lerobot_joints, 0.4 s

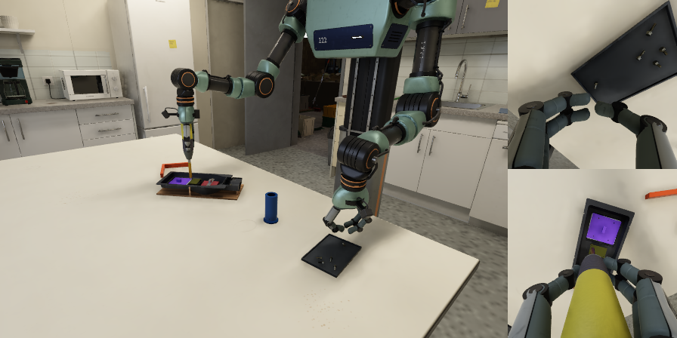R joints 28 7 72 4 -101 117, 567 -298 946, 0 -3 -100, -49 -87 3, 28, tips 0 -23 146, 12 23 146, -12 21 146. L joints 4 8 79 13 -91 149, 401 268 804, -14 -12 -98, 87 -50 -7, 5, tips 0 12 129, 12 -11 131, -12 -10 131. Torso joints 868. Base. Camera 996 618 1221, -59 -73 -35, -78 63 0
{"right_j1.pos": 28.5, "right_j2.pos": 6.9, "right_j3.pos": 72.3, "right_j4.pos": 4.3, "right_j5.pos": -100.6, "right_j6.pos": 117.2, "right_grip.pos": 22, "right_thumb_x.pos": 0.0, "right_thumb_y.pos": -22.8, "right_thumb_z.pos": 145.7, "right_index_x.pos": 11.5, "right_index_y.pos": 23.0, "right_index_z.pos": 145.9, "right_middle_x.pos": -11.5, "right_middle_y.pos": 21.0, "right_middle_z.pos": 146.0, "left_j1.pos": 3.8, "left_j2.pos": 7.6, "left_j3.pos": 79.4, "left_j4.pos": 13.2, "left_j5.pos": -91.4, "left_j6.pos": 148.9, "left_grip.pos": 4, "left_thumb_x.pos": 0.0, "left_thumb_y.pos": 11.7, "left_thumb_z.pos": 129.3, "left_index_x.pos": 11.5, "left_index_y.pos": -10.8, "left_index_z.pos": 130.8, "left_middle_x.pos": -11.5, "left_middle_y.pos": -10.2, "left_middle_z.pos": 130.9, "t1.pos": 867.5, "forward.pos": 0.0, "left.pos": 0.0, "turn_left.pos": 0.0}

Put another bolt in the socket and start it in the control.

{"right_j1.pos": 28.4, "right_j2.pos": 6.9, "right_j3.pos": 72.4, "right_j4.pos": 4.3, "right_j5.pos": -100.7, "right_j6.pos": 117.1, "right_grip.pos": 10, "right_thumb_x.pos": 0.0, "right_thumb_y.pos": 1.1, "right_thumb_z.pos": 135.7, "right_index_x.pos": 11.5, "right_index_y.pos": 1.4, "right_index_z.pos": 137.3, "right_middle_x.pos": -11.5, "right_middle_y.pos": 4.6, "right_middle_z.pos": 140.9, "left_j1.pos": 4.1, "left_j2.pos": 7.5, "left_j3.pos": 77.9, "left_j4.pos": 13.0, "left_j5.pos": -90.1, "left_j6.pos": 148.4, "left_grip.pos": 4, "left_thumb_x.pos": 0.0, "left_thumb_y.pos": 12.0, "left_thumb_z.pos": 129.6, "left_index_x.pos": 11.5, "left_index_y.pos": -11.0, "left_index_z.pos": 131.1, "left_middle_x.pos": -11.5, "left_middle_y.pos": -10.5, "left_middle_z.pos": 131.0, "t1.pos": 867.7, "forward.pos": -0.1, "left.pos": 0.2, "turn_left.pos": 0.0}
